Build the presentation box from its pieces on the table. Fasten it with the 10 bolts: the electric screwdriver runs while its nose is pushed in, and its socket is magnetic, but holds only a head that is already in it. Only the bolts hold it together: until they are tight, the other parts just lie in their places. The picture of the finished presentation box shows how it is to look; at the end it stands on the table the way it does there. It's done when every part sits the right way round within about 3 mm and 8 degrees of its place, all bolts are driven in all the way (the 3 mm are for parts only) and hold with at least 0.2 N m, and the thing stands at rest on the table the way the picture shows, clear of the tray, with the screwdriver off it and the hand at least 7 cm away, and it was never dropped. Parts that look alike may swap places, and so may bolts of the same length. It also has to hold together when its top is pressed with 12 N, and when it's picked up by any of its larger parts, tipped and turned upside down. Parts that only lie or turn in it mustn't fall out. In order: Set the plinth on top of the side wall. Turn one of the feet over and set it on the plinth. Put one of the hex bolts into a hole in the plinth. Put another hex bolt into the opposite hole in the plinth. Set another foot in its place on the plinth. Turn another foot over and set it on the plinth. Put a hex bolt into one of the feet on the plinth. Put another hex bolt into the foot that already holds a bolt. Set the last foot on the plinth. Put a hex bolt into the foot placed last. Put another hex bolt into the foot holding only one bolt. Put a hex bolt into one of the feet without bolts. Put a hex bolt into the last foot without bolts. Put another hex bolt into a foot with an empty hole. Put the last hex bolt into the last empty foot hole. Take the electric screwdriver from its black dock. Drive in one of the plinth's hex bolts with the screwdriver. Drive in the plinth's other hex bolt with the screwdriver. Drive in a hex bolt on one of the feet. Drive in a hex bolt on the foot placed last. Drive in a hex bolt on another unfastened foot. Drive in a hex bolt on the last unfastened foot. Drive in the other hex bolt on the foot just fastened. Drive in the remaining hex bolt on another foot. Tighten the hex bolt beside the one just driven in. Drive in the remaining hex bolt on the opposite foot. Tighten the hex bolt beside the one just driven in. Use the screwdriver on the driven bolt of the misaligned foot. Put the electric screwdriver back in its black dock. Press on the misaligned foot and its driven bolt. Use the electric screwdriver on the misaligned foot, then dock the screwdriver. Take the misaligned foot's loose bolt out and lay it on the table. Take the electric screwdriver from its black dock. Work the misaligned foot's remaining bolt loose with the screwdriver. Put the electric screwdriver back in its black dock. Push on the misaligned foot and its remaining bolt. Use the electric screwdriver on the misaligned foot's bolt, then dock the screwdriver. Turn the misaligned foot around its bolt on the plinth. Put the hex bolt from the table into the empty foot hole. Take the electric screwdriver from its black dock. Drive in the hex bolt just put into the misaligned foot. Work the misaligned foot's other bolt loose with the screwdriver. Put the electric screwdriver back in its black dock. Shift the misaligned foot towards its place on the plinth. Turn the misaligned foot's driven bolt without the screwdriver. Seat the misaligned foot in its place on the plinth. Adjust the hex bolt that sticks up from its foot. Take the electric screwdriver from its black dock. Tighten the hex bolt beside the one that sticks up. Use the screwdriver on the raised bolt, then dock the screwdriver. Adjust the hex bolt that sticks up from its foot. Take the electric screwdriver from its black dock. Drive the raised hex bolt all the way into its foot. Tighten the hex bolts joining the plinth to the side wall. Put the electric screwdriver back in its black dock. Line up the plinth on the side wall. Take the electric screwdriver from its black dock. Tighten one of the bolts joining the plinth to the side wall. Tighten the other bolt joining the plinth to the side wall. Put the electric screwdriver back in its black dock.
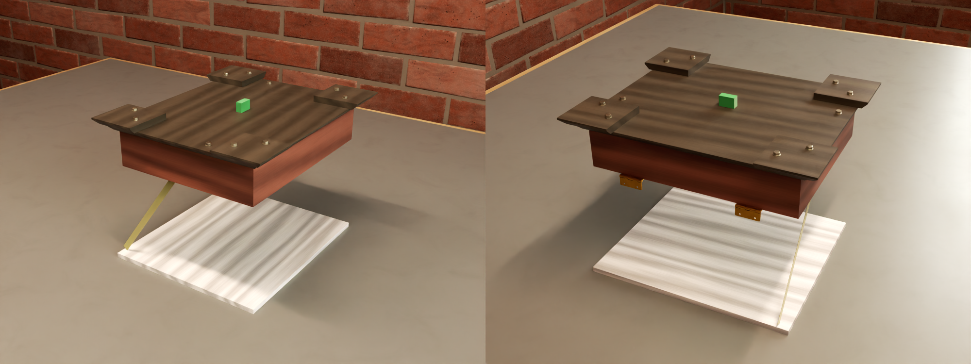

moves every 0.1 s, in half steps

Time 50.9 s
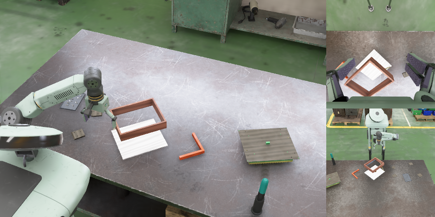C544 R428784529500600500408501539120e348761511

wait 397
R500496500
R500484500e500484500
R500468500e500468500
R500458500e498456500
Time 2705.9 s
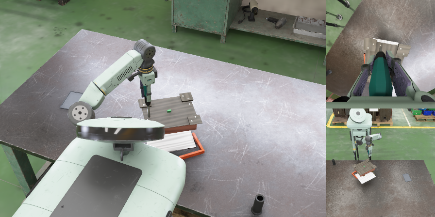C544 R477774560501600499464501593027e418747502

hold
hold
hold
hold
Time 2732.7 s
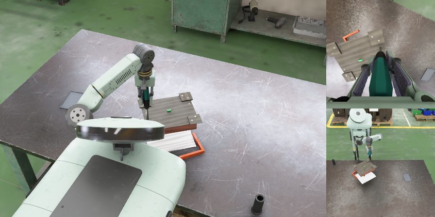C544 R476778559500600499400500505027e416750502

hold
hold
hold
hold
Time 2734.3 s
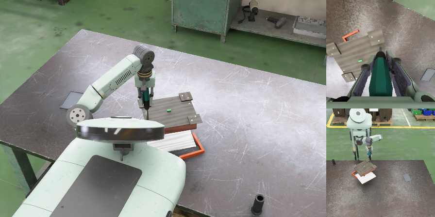C544 R476779559500600499400500505027e415750502

R500512500
hold
hold
hold
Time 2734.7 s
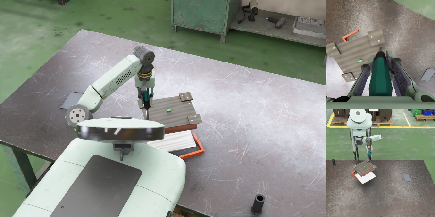C544 R476779559500600499400500505027e415751502

hold
hold
hold
hold
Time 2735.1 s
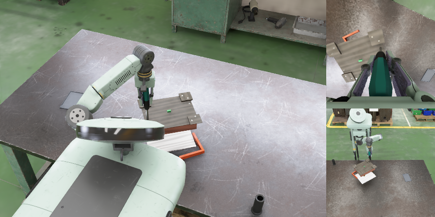C544 R476779559501600499400501505027e415751502

hold
hold
hold
hold
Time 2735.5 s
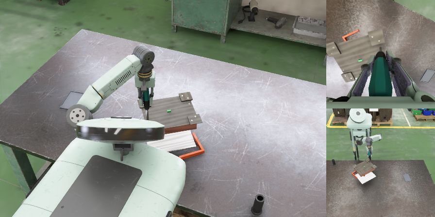C544 R476779559500600499400500504027e415751502

hold
hold
hold
hold
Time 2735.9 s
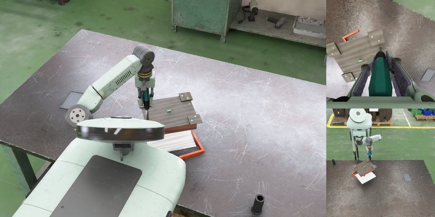C544 R476779559500600499400500505027e415751502

R498510500500476500500
R498510502500432500500
R498510502498396500500
R498510502498380500500e500484488
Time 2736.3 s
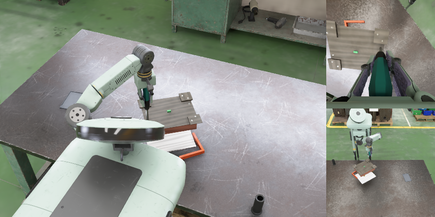C544 R476779559501600499410501456027e415747499

R500510500500382500500e496504499
R500510500500380500500e496506499
R500508502498380500500e496508501
R498508502498380500500e496506501
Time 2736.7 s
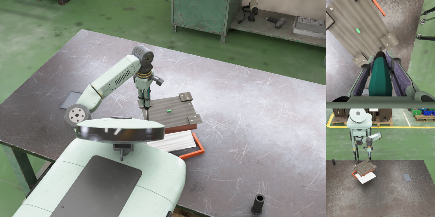C544 R476779559502600500472500404027e415747499

R500508500498404500500e495514505
R498508500500448500500
hold
hold
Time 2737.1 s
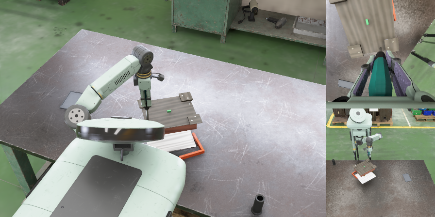C544 R476779559502600500505500400027e414748499

hold
R500508500498482500500
R500508500498438500500e500498498
R500508500498400500500e499496496
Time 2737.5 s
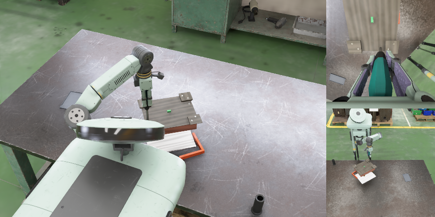C544 R476779559502600500531500405027e414748499

R500506500498384500500e498504500
R500506500498380500500e498502498
R500508500498382500500e498504502
R500506500500382500500e498506502
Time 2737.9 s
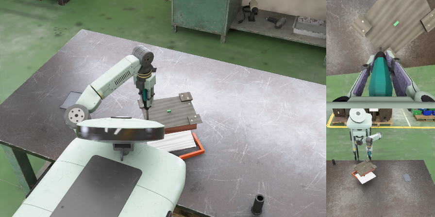C544 R476779559501600501591499459027e415747499

R500506500500382500500e500502500
R500506502500396500500e500502500
R500506502500440500500
hold
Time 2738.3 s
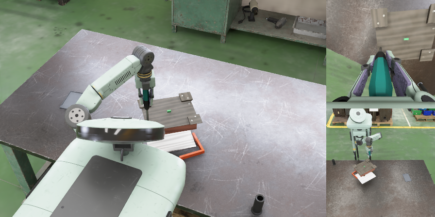C544 R476779559500600501599499515027e415747499

R500506500500496500500
hold
hold
R500506502500492500500
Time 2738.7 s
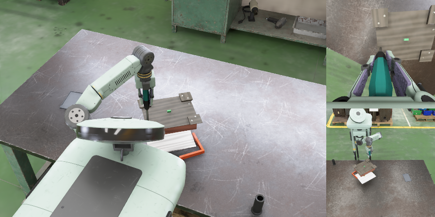C544 R476779559500600501599499516027e415747499

R500506502500454500500e499504504
R500506502500412500500e500500502
R500506502500388500500e501506504
R500504500500380500500e500502500
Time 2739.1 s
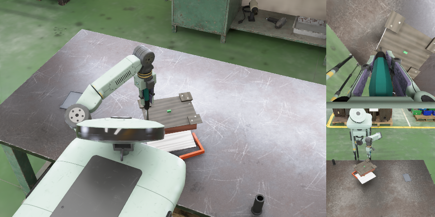C544 R476779559500600501571500570027e415747499

R500504500500380500500e501504504
R500504500500380500500e499504504
R500506502500380500500e500500502
R498506502500390500500e502496498
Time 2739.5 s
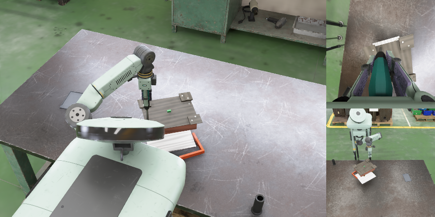C544 R476779559499600500495500600027e415747500

R498504502500430500500
R498504502500472500500
hold
hold
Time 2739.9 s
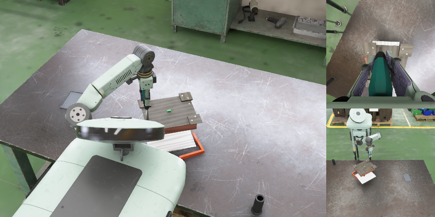C544 R476779559500600499474501597027e416746499

hold
hold
hold
hold
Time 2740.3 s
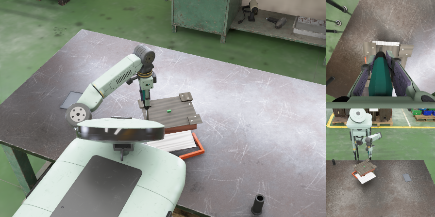C544 R476779559499600499473501596027e416746499

hold
hold
hold
hold
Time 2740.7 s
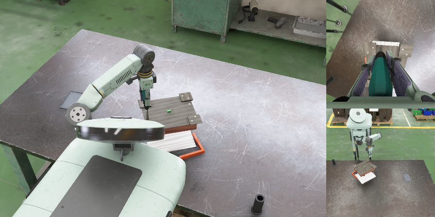C544 R476779559499600499473501596027e416746499

hold
hold
hold
hold
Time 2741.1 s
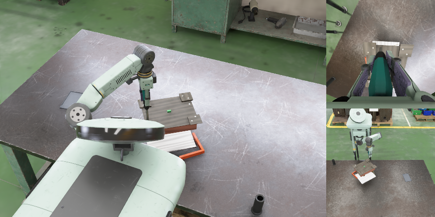C544 R476779559499600499474501597027e416746499

hold
hold
hold
hold
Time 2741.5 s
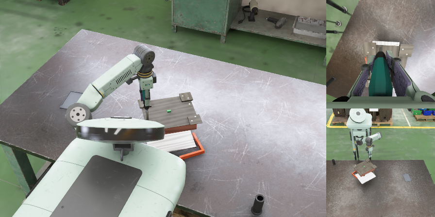C544 R476779559499600499474501597027e416746499

hold
hold
hold
hold
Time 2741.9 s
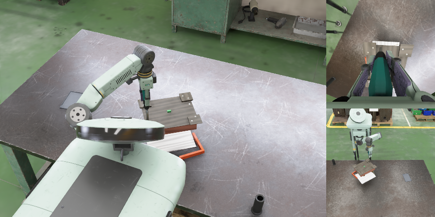C544 R476779559499600499474501597027e416746499

hold
R500502500
R500498500
R500492500
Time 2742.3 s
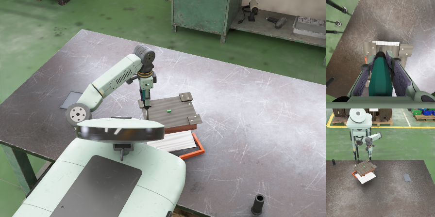C544 R476778559499600499474500597027e416746499

R500486500
R502478500
R506474501
R508482501502500498500
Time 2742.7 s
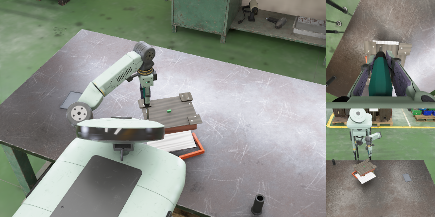C544 R477775559499600499474500597027e417745499

R509488503
R504492501
hold
hold
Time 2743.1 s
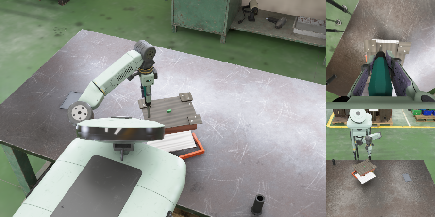C544 R477774560500600500474500597027e418744499

hold
hold
hold
hold
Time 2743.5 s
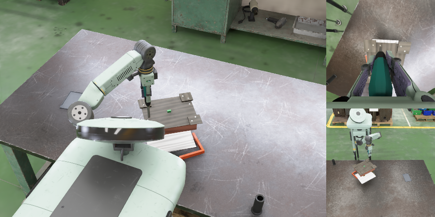C544 R477774560500600500474500597027e418744499

hold
hold
hold
hold
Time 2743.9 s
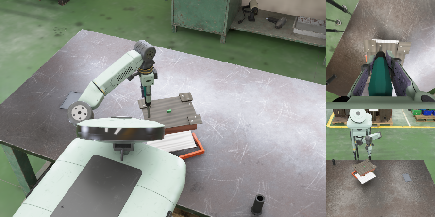C544 R477774560500600500474500597027e418744499

hold
hold
hold
hold
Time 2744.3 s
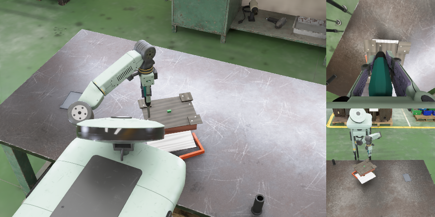C544 R477774560500600500474500597027e418744499

hold
hold
hold
hold
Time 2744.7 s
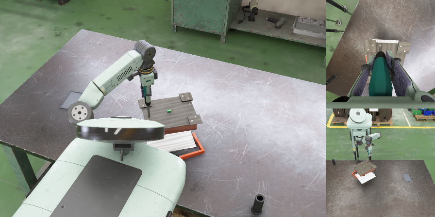C544 R477774560500600500474500597027e418744499

hold
hold
hold
hold
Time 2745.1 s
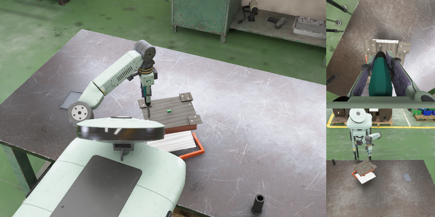C544 R477774560500600500474500597027e418744499

hold
hold
hold
hold
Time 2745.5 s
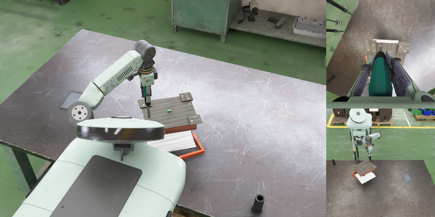C544 R477774560500600500474500597027e418744499

hold
hold
hold
hold
